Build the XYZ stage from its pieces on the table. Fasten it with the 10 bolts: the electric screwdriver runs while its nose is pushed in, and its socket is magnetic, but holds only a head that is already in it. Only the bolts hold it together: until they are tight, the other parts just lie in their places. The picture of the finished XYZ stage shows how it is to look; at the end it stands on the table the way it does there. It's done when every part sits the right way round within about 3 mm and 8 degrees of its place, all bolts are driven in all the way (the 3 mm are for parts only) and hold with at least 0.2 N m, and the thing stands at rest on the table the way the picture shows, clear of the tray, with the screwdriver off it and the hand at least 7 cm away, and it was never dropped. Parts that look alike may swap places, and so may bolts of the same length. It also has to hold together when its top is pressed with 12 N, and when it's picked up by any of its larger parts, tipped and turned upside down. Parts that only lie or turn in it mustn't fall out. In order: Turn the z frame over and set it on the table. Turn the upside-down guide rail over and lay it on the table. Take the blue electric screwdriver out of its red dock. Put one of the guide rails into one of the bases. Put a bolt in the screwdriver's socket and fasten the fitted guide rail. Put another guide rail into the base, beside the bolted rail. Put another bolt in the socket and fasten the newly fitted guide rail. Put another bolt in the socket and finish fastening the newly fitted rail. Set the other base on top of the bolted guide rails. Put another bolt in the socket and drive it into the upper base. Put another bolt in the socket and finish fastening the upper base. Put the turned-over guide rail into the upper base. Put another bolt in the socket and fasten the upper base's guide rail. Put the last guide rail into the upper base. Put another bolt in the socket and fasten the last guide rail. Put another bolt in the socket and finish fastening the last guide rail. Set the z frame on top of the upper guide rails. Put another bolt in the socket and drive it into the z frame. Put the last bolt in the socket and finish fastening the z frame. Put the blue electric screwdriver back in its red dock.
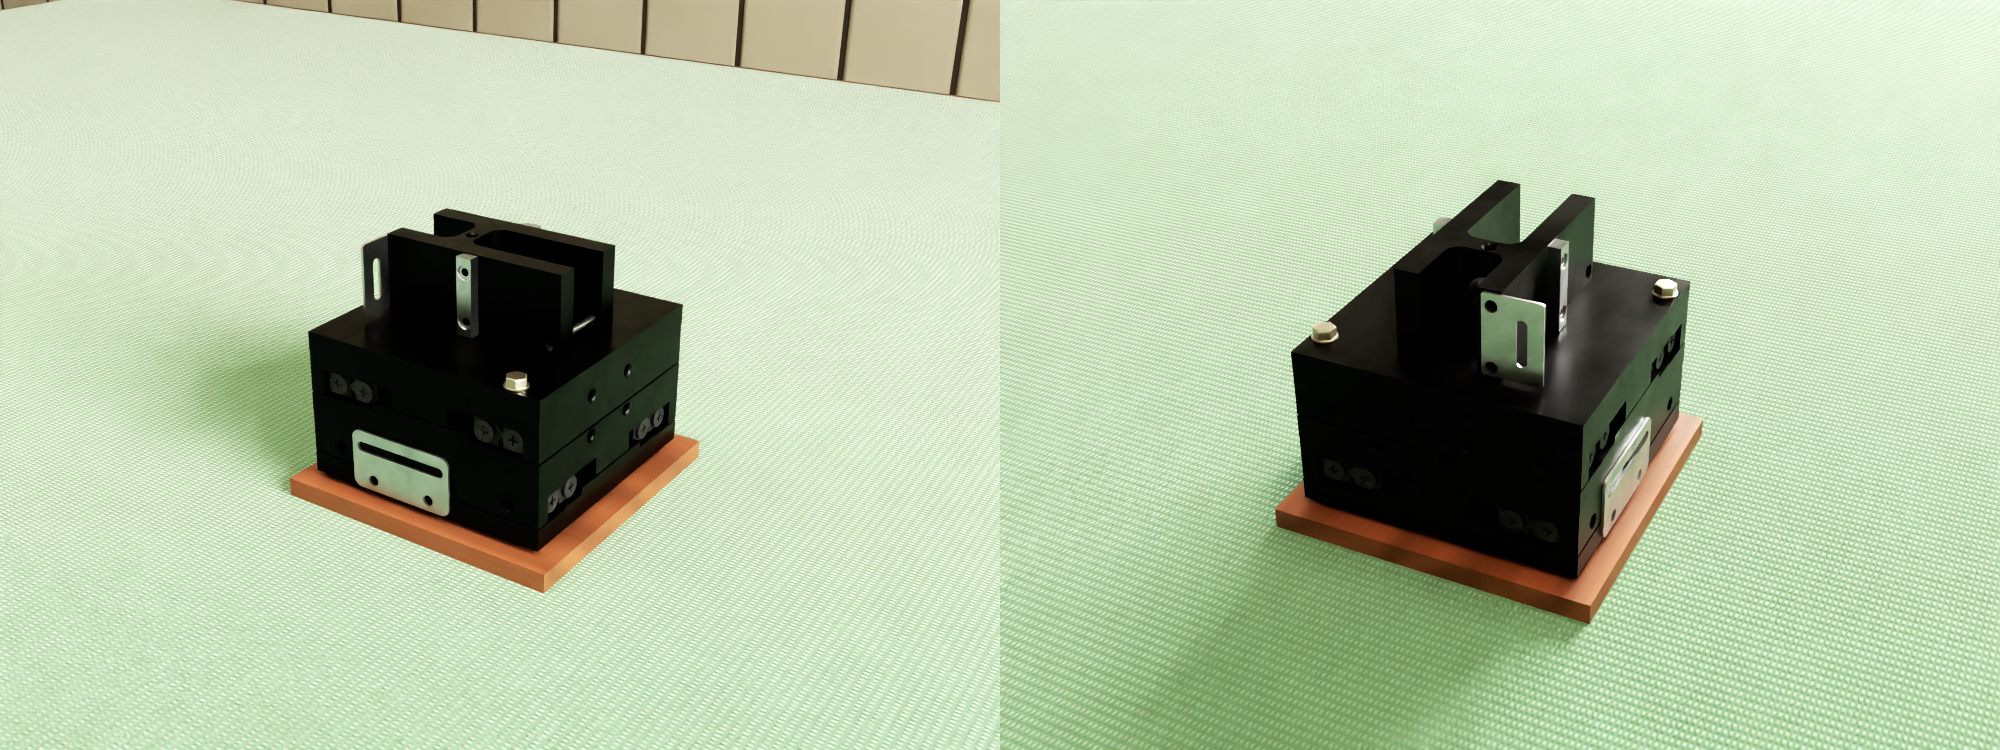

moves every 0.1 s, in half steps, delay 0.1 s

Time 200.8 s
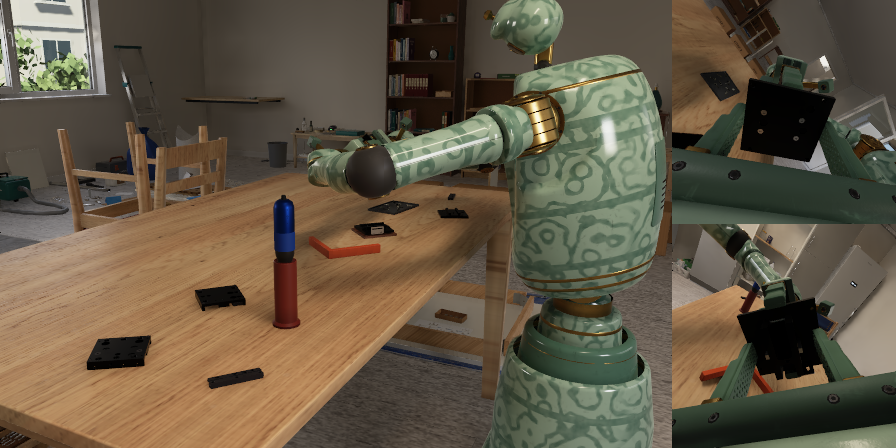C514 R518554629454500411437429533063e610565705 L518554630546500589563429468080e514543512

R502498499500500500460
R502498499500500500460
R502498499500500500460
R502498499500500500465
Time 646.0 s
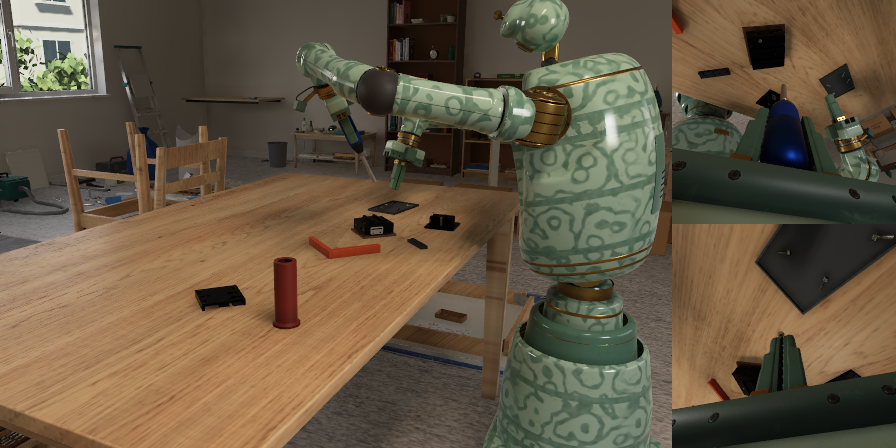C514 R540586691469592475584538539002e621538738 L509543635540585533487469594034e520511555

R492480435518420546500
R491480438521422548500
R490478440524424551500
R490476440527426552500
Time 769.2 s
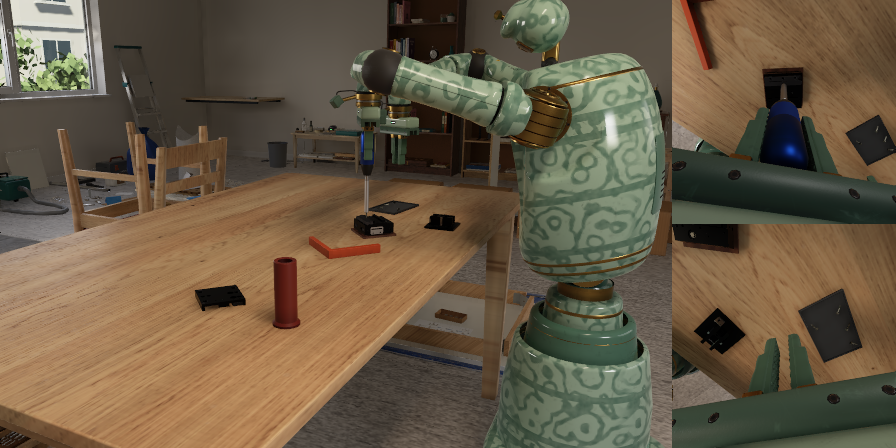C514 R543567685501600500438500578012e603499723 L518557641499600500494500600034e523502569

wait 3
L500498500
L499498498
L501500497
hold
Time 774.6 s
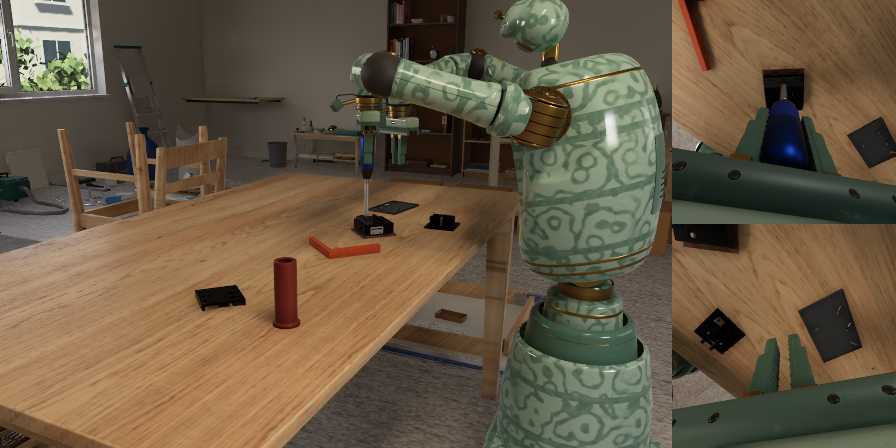C514 R543567685501600500438500578012e603499723 L518559641499600500494500600034e523504569

L500512500
L501512502
L501512502
L500512500
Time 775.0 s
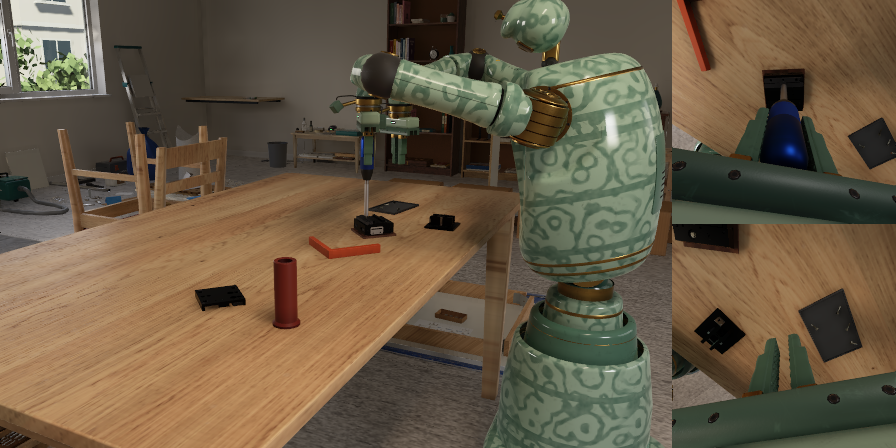C514 R543567685500600500438500578012e603499723 L518560641499600500494500600034e522504569

L500514500
hold
L500516500
hold
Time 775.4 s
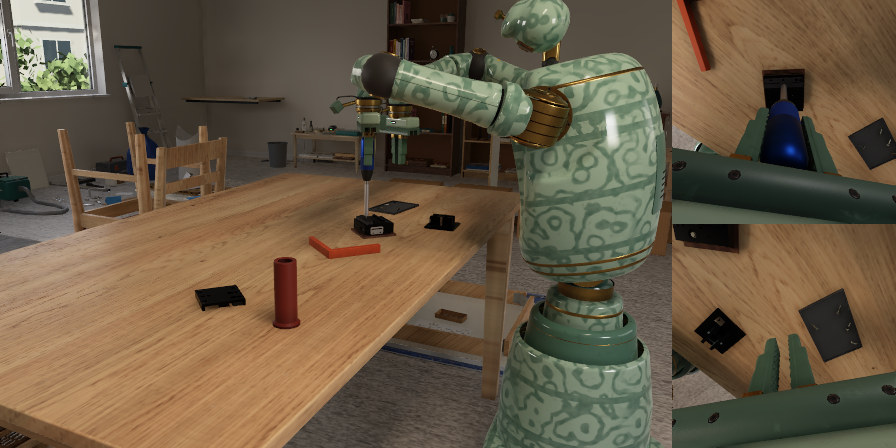C514 R543567685500600500438500578012e603499723 L518560641499600500494500600034e522504569

L500516500
hold
L500516500
L500518500
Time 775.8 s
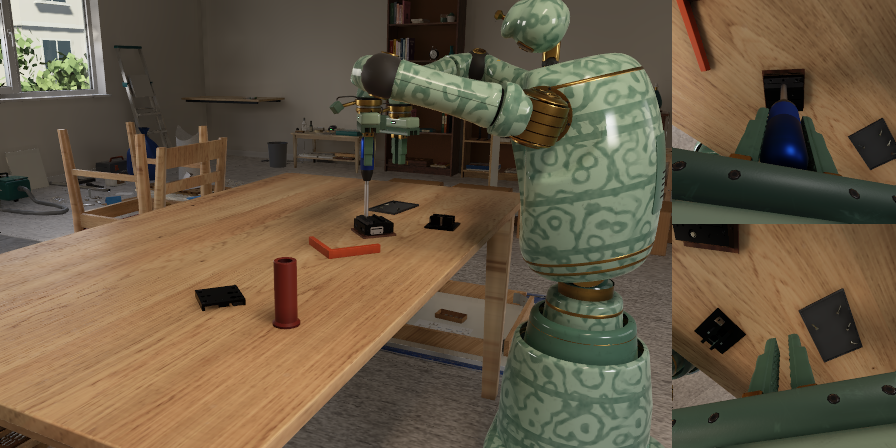C514 R543567685500600500438500578012e603499723 L518560641499600500494500600034e522504569

hold
L500516500
hold
L500516500
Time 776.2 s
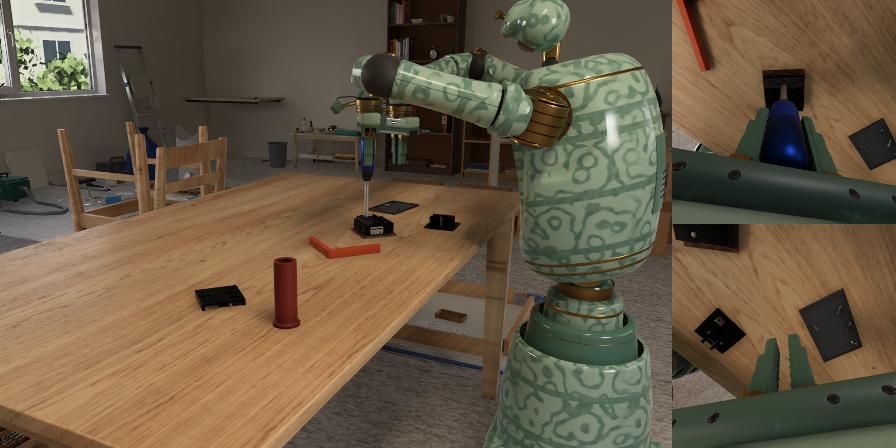C514 R543567685500600500438500578012e603499723 L518561641498600500494500600034e522504569

hold
L500518500
hold
hold
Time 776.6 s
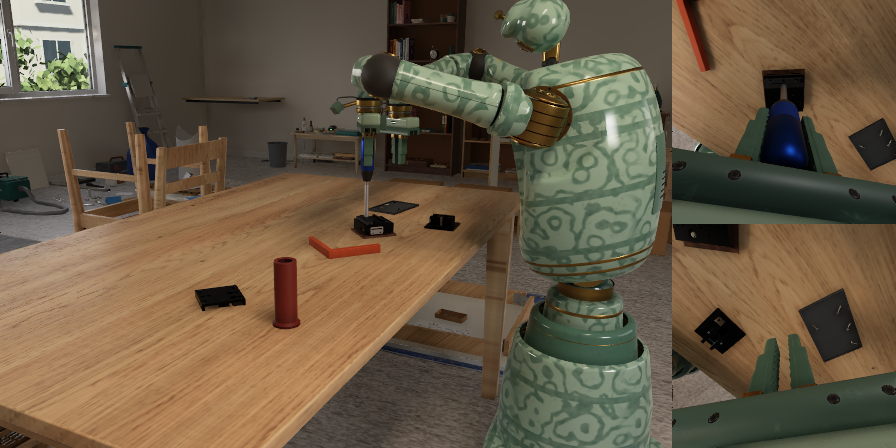C514 R543567685500600500438500578012e603499723 L518561641498600500494500600034e522504569

hold
hold
hold
hold
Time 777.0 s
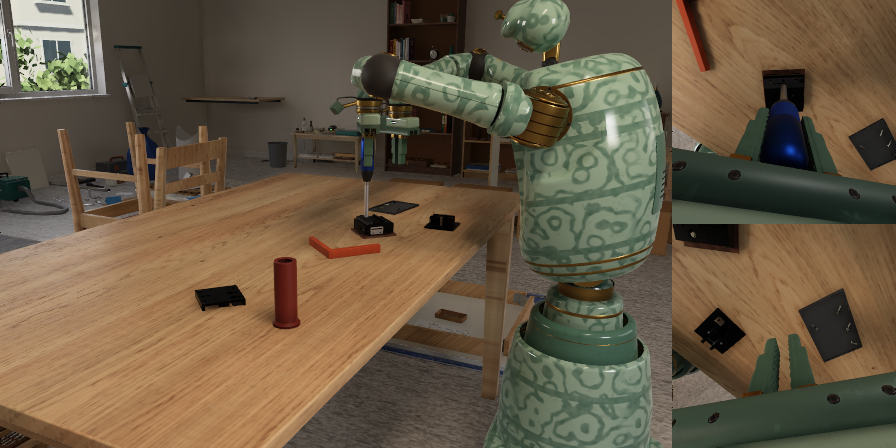C514 R543567685500600500438500578012e603499723 L518561641498600500494500600034e522505569

hold
hold
L500518500
hold
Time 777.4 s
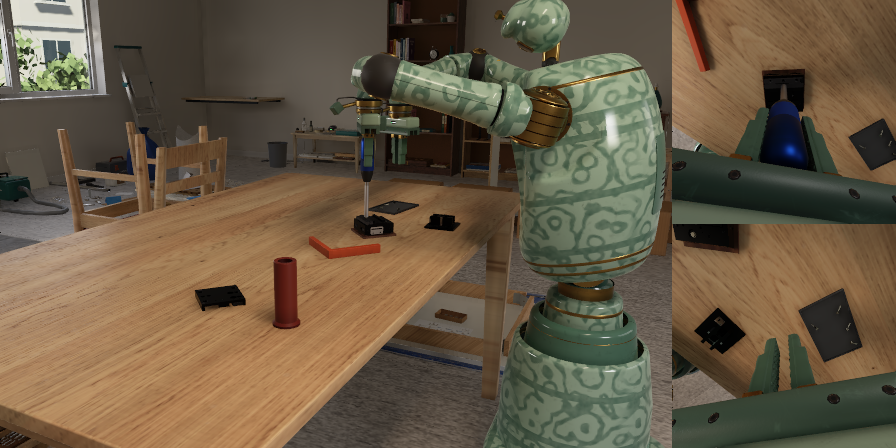C514 R543567685500600500438500578012e603499723 L518561641498600500494500600034e522505569

hold
hold
hold
hold
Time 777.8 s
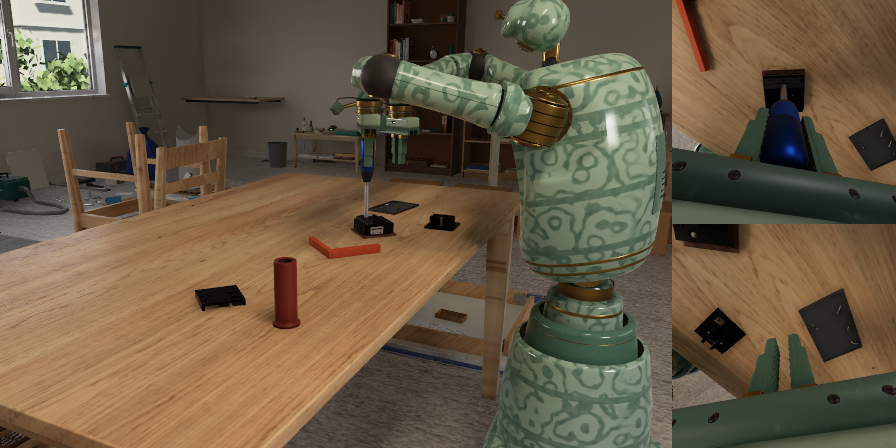C514 R543567685500600500438500578012e603499723 L518561641498600500494500600034e522505569

hold
hold
L500518500
hold
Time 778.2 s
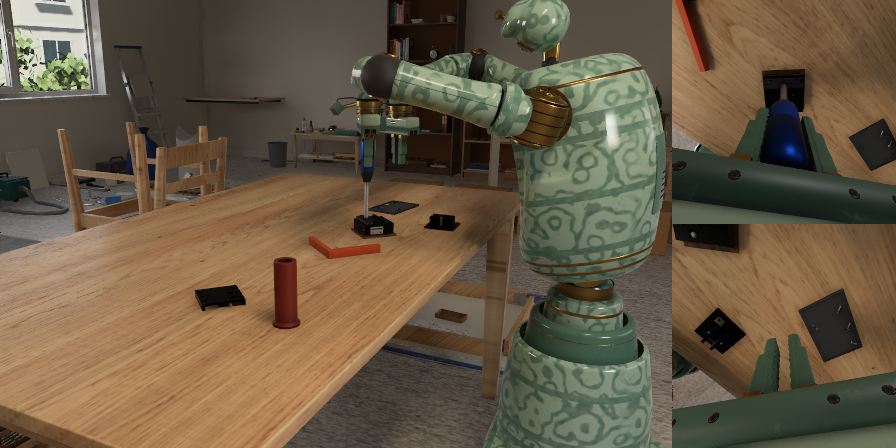C514 R543567685500600500438500578012e603499723 L518561641498600500494500600034e522505569

hold
hold
hold
hold
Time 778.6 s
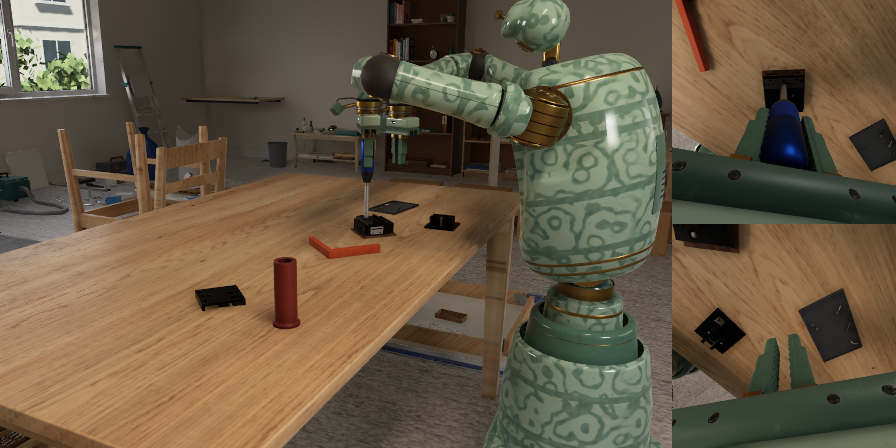C514 R543567685500600500438500578012e603499723 L518561641498600500494500600034e522505569

hold
hold
hold
L500518500
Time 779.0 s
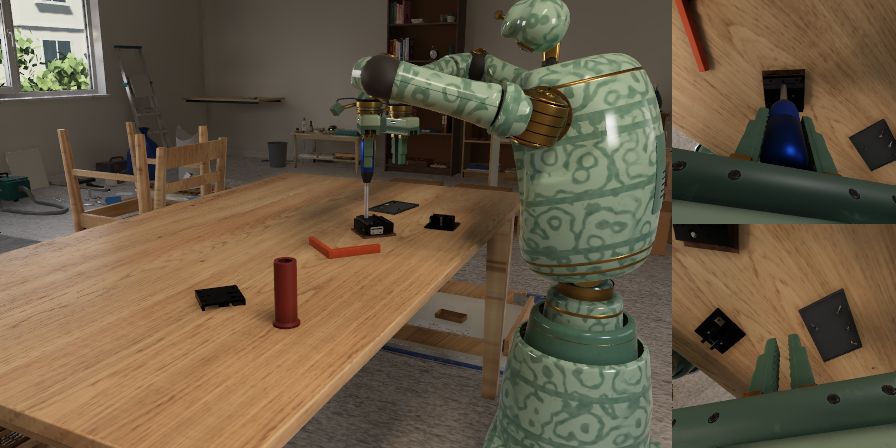C514 R543567685500600500438500578012e603499723 L518562641498600500494500600034e522505569

hold
hold
hold
hold
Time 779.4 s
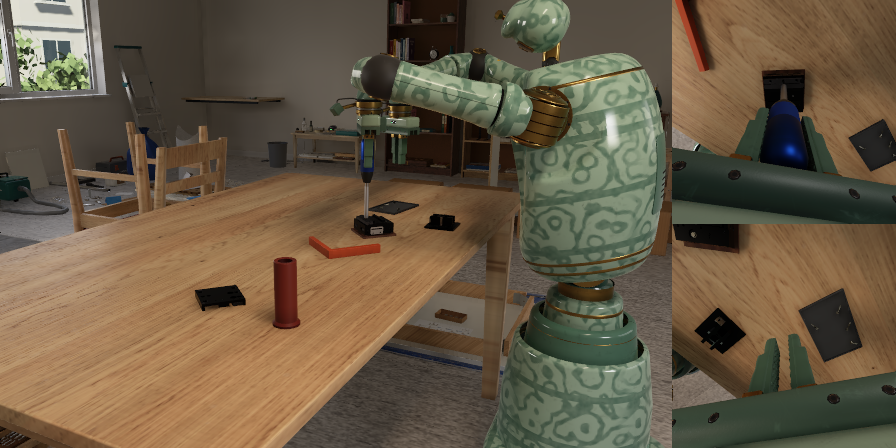C514 R543567685500600500438500578012e603499723 L518562641498600500494500600034e522505569

hold
hold
hold
hold
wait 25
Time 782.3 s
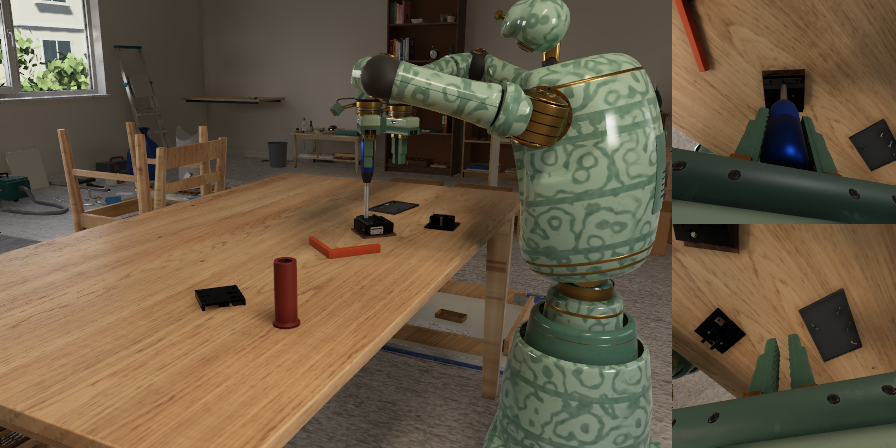C514 R543567685500600500438500578012e603499723 L518562641498600500494500600034e522505569

hold
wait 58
L500516500
R498500501500500500508 L500514500
R493500498500502500500 L500508500
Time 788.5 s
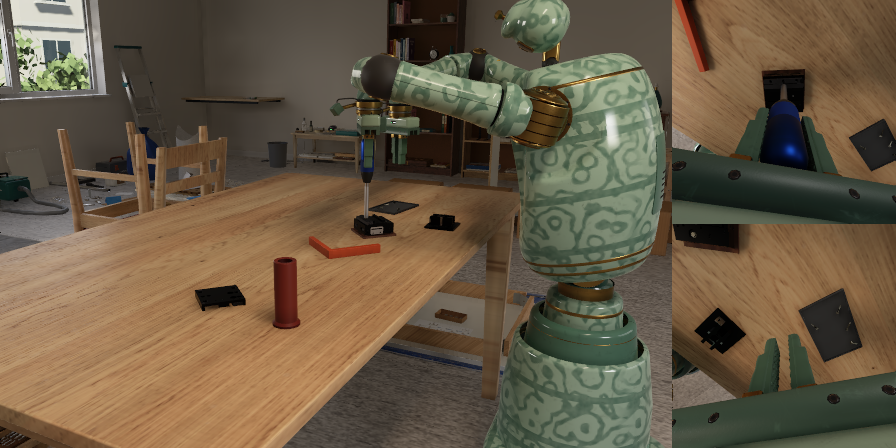C514 R543567685500600500438500578013e603499723 L518562641498600500494500600034e522505569

R486502496500506500522 L500502500
R471502491500510500500 L500492500
R459502487500516500533 L502480499
R445504481500522500500 L501468497
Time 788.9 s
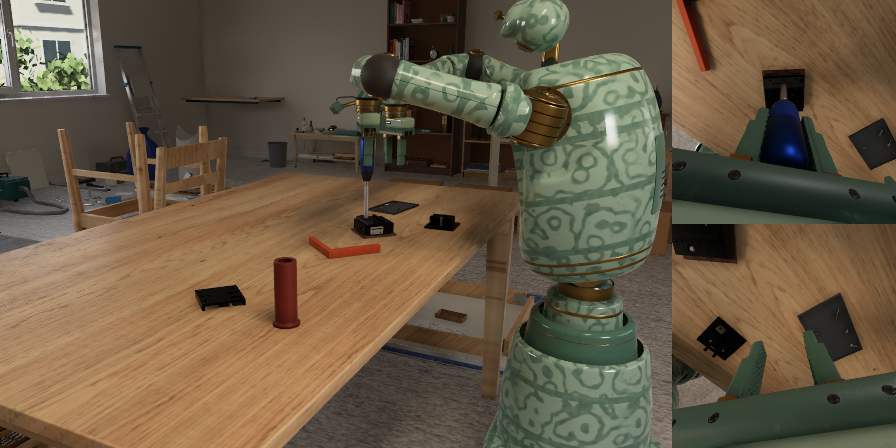C514 R539567684501600500442500581057e601499721 L518561641499600500494500600034e522504569

R436504480500526500526 L502452493
R438502480501526502500 L497450480
R447504483501522502508 L490452465
R462502488501516502500 L481458447
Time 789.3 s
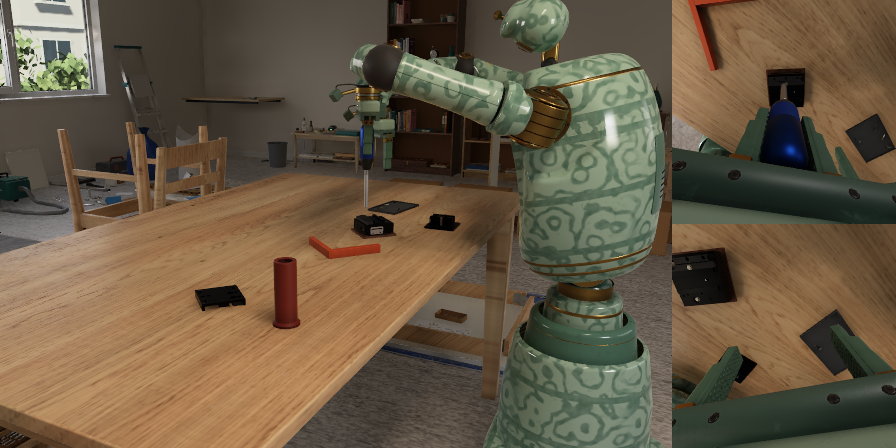C514 R526568680501600500457500590106e592502711 L517552638499600500494499600034e523500567

R475502490501510502500 L475464430
R487502494501506502500 L474470420
L472470414
L469470411
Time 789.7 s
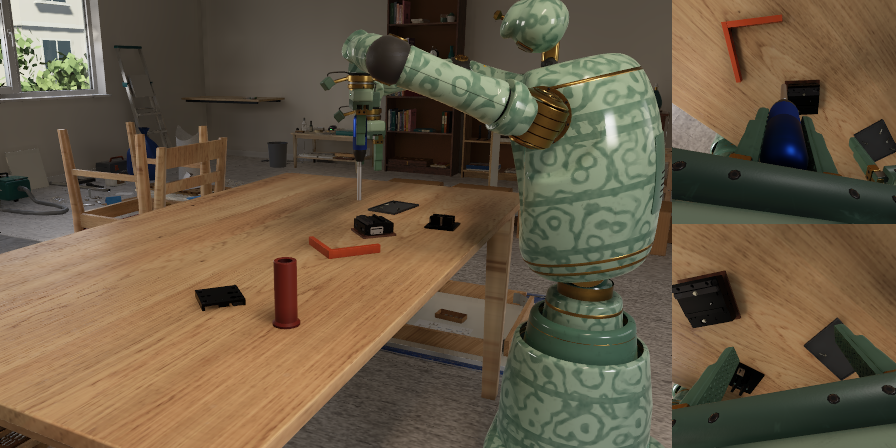C514 R521568678501600500464500593106e587504706 L512545623499600501494499600034e524497554

L468474409
L470472409
L469468411
L469466411
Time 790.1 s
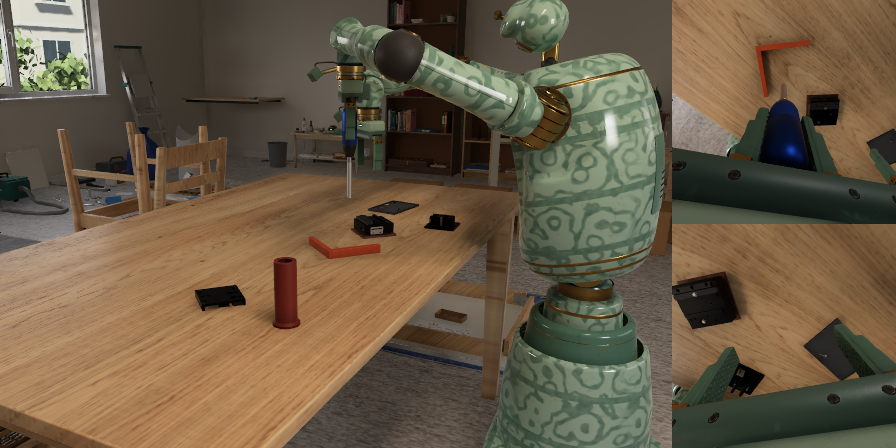C514 R521568678500600500464500593106e587504706 L505539604499600501494499600034e528495538

L470470409497500499500
L470470409
L471470413
L475474422
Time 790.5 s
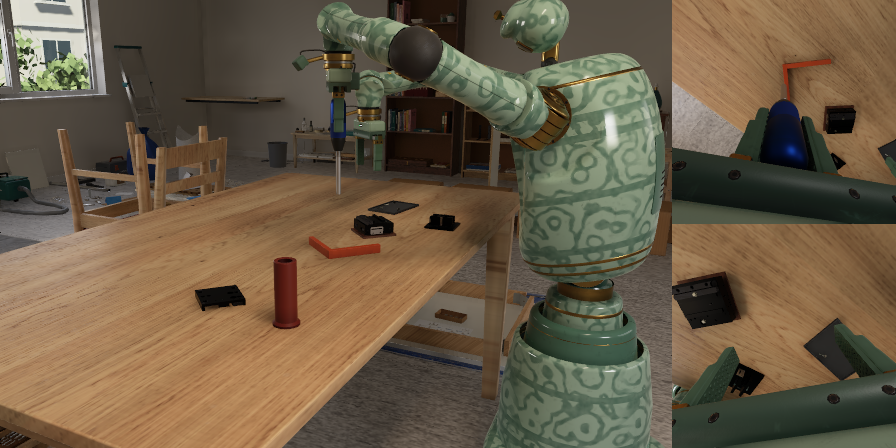C514 R521568678500600500464500593106e587504706 L499533586499600500494500600034e533494526

L479478435
L485482452
L491486469
L497492486
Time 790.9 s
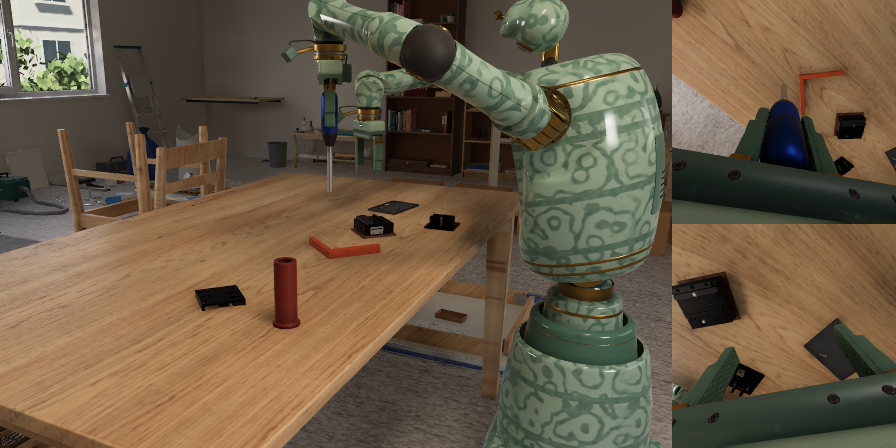C514 R521568678500600500464500593106e587504706 L495529573499600500494500600034e538494519

hold
L500498500
hold
hold
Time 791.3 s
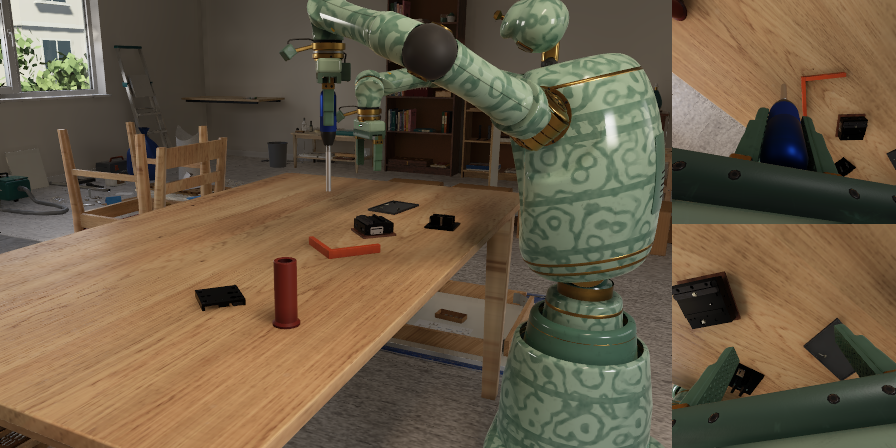C514 R521568678500600500464500593106e587504706 L494529572499600499494501600034e538494518

B500501500
B500504500
B500509500
B500515500
B500520500
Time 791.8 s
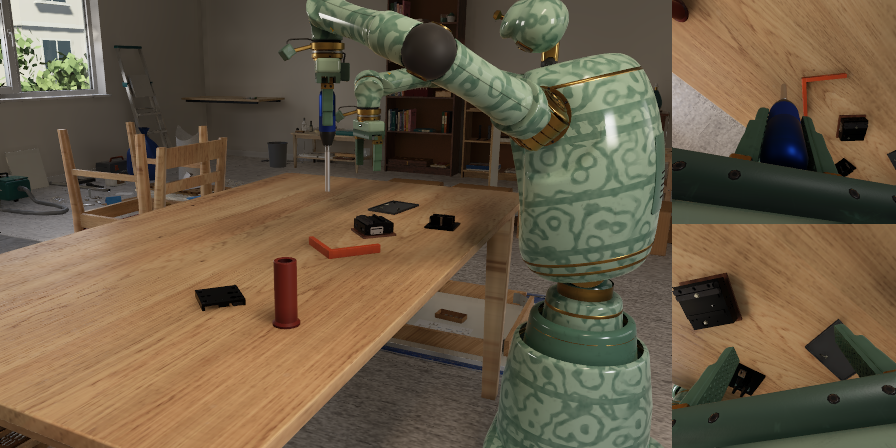C514 R521568677500600500464500593106e587504705 L493529571499600499494501600034e537494517

B500525500
B500530500
B500535500
B500539500
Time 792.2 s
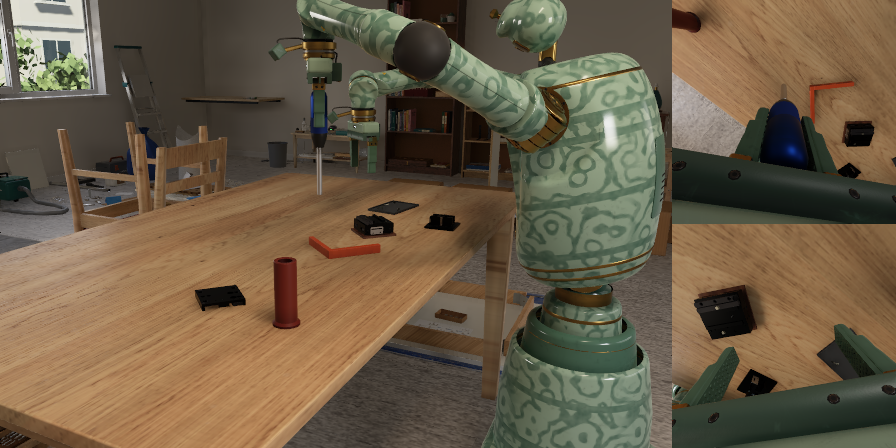C514 R516569668500600500464500593106e582504696 L489529562499600499494501600034e533494508

B500543500
B500547500
B500551500
B500554500
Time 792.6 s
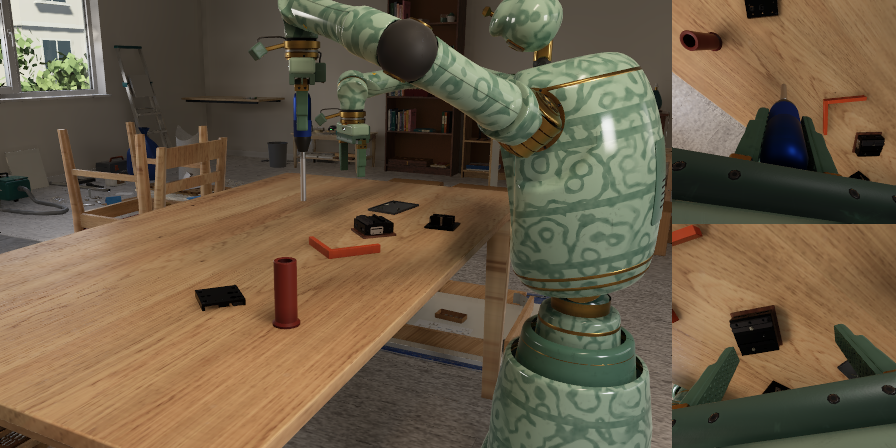C514 R508569652500600500464500593106e574504680 L481529546499600499494501600034e525494492

B500557500
B500560500
B500561500
B500563501
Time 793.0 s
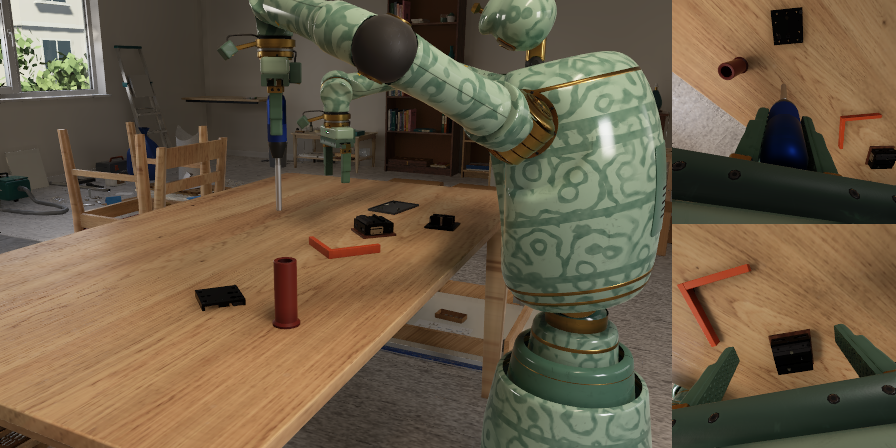C514 R497569631500600500464500593106e563504659 L470529525499600499494501600034e514494471

B500564501
B500566500
B500566500
L502496499 B500566500
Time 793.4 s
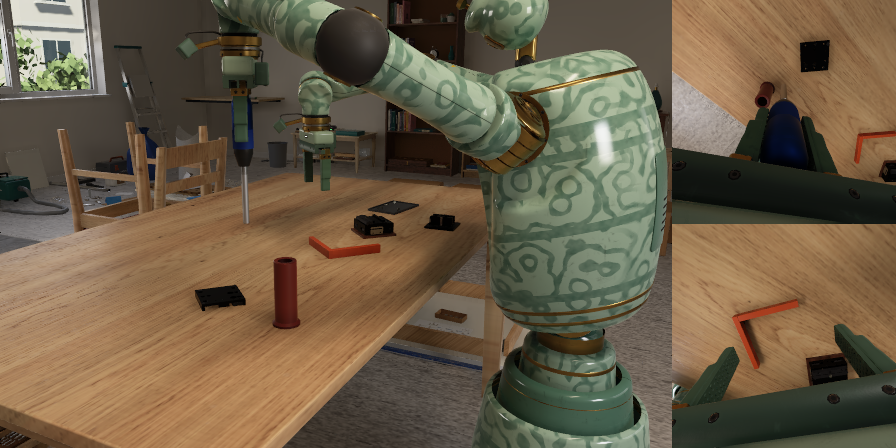C514 R485569607500600500464500593106e551504635 L458529501499600499494501600034e502494447

B500566500
B500565500
B500564500
B500562500
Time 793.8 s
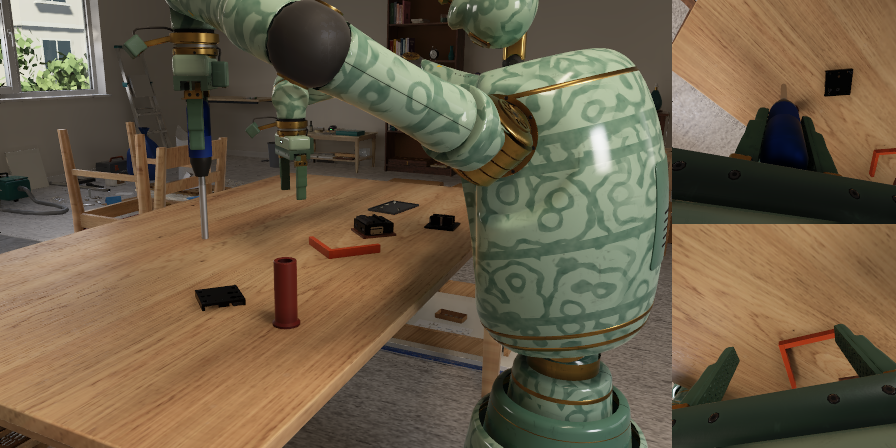C514 R473569583500600500464500593106e539504610 L446529476499600499494501600034e490494422

B500560500
B500557501
B500555500
B500551500
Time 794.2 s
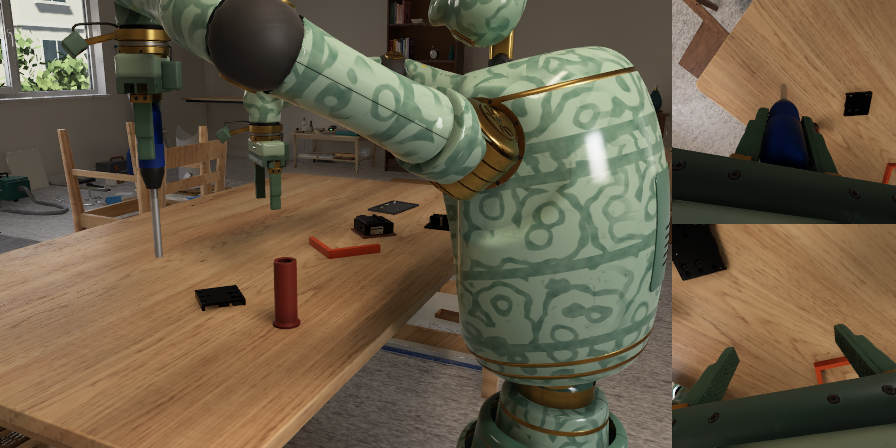C514 R462569560500600500463500593106e528504588 L435529454499600499494501600034e479494400

B500548500
R503498501 B500544500
B500540500
B500536501
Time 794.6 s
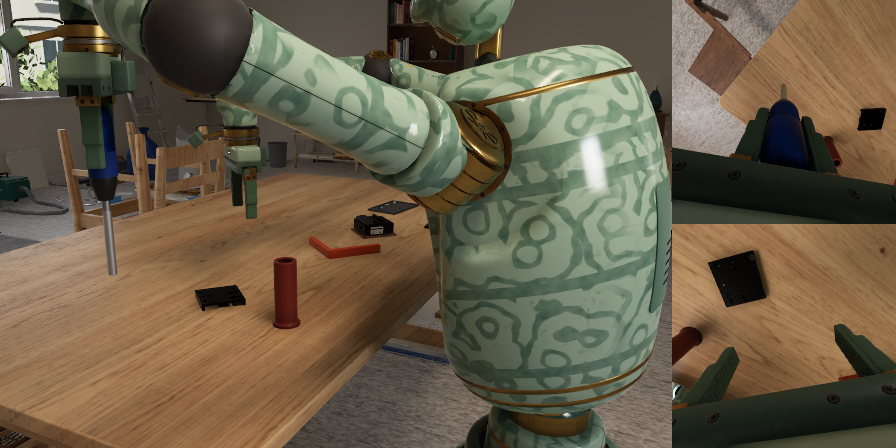C514 R452568542500600500464500593106e519504570 L425529435499600499494501600034e470494382

B500531500
B500526500
B500521500
B500516500
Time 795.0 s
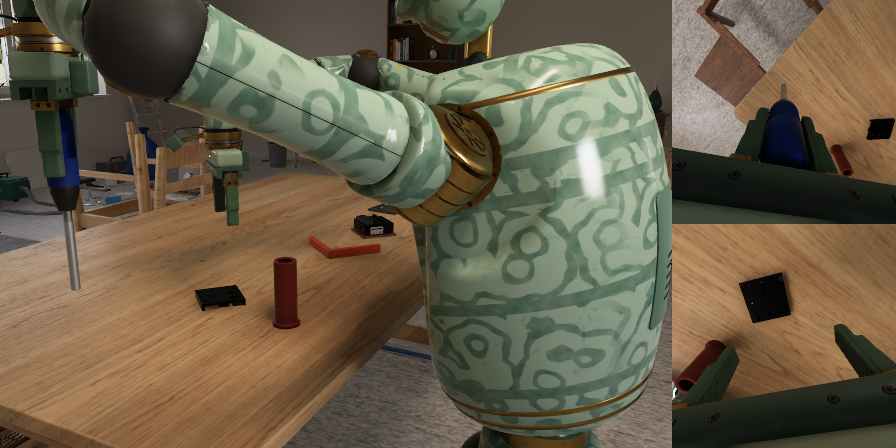C514 R446568529500600501463500593106e512504558 L419529423499600499494501600034e464494370

B500511500
B500506500
hold
hold
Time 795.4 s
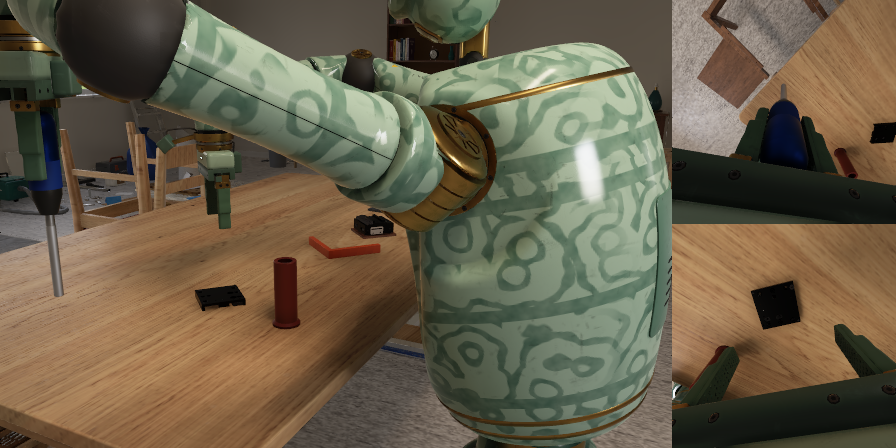C514 R444568525500600501463500593106e510504553 L417529419499600499494501600034e461494365

hold
hold
hold
hold
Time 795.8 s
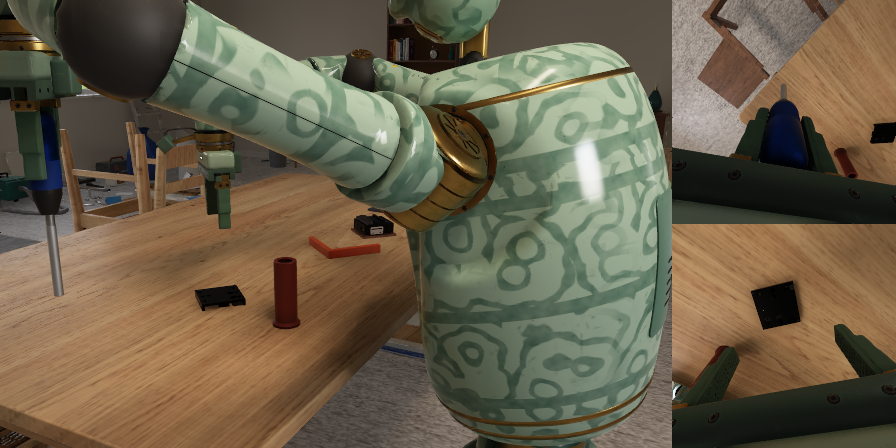C514 R444568525500600500463500593106e510504553 L417529419499600499494501600034e461494365

hold
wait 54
R501508497
R502520495500500500497
R502544493500500500507
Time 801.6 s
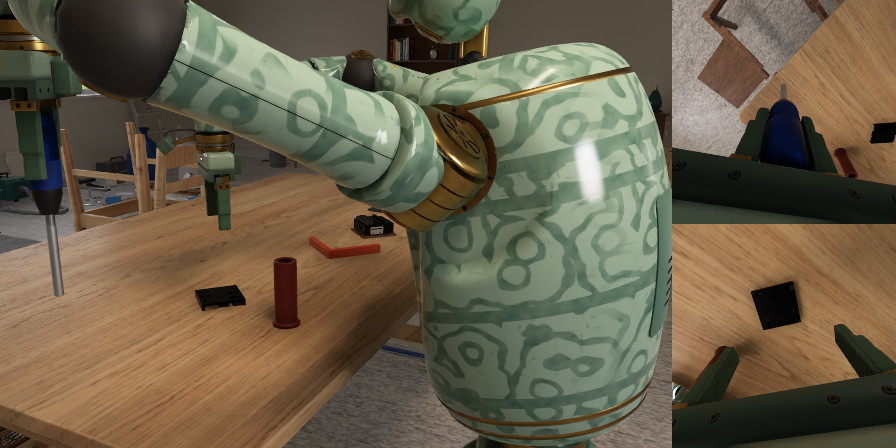C514 R444570525500600500464500593106e510504553 L417529419499600499494501600034e461494365

R500566494500500500506
R499582492
R500588489
R500586489
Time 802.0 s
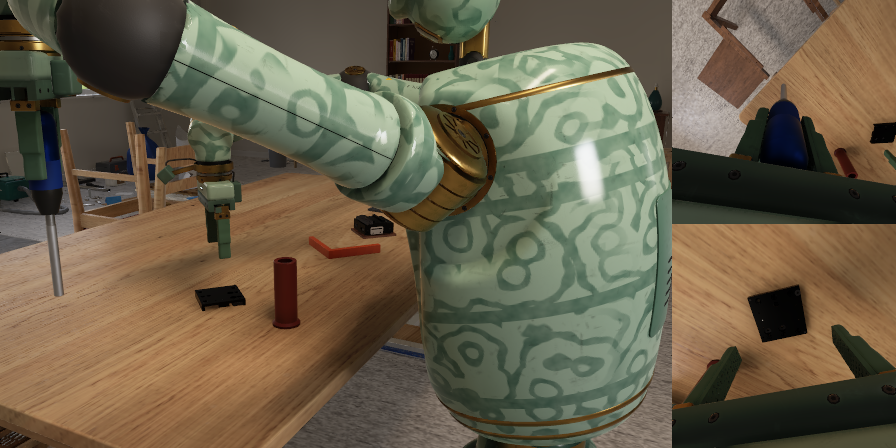C514 R444584523501600500464500593101e508511553 L417529419499600499494501600034e461494365

R499578492
R501562496
R503552497
R502538499
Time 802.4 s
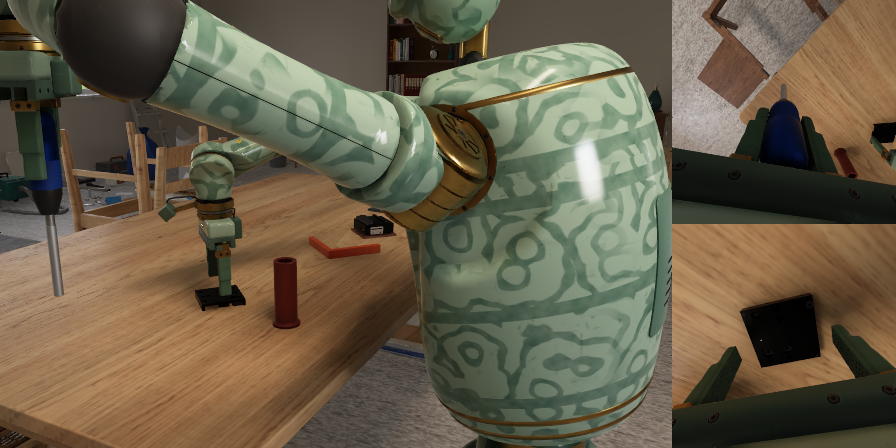C514 R444600522501600500464500593101e506522551 L417529419499600499494501600034e461494365

R503528501
R501516502
R501510502
hold
